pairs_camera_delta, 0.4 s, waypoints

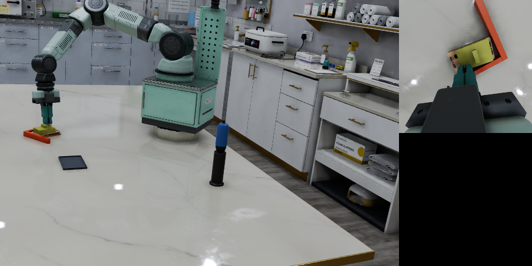R -602 -47 1857, 0 99 17, -78 11 -62, 6. Camera 598, 10 -95 -29

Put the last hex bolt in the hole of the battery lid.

position x=-1 y=+3 z=+1 grip=-6
